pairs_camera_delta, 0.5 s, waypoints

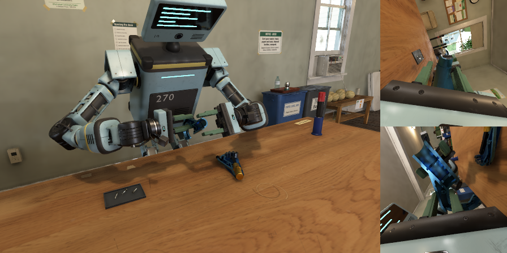R -3 -18 766, 88 -18 44, 5 95 30, 27. L 44 -7 708, -88 18 -44, -28 -95 17, 52. Base. Camera 1143, -5 -95 -29

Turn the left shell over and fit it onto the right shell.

R: position x=+0 y=+0 z=+0 rotation rx=-0.3 ry=+0.0 rz=+0.1 grip=-27 | L: position x=-4 y=+0 z=+0 grip=-40 | base forward=+0 left=+0 turn_left=+0.0
